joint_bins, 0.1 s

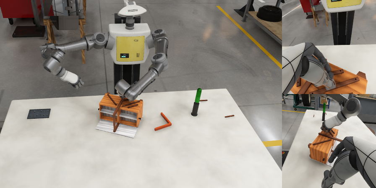R joints 51 80 -26 95 128 -98 -22, 524 -400 293, -41 7 -91, 38 92 -10, 12, tips 16 31 122, 18 71 124, 7 47 80, -11 43 71. L joints 95 11 -95 43 -48 106 81, 551 -60 176, -7 41 -91, 91 40 11, 0, tips 18 -42 123, 19 -60 123, 7 -48 68, -11 -47 60. Torso joints 653. Base. Camera 2007 -248 1333, -78 15 -60, 15 99 5

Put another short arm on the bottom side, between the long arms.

128 128 128 128 128 128 128 28 128 128 128 128 128 128 128 128 128 128 128 128 128 128 128 128 128 128 129 0 128 128 128 128 128 128 128 128 128 128 128 128 128 128 128 128
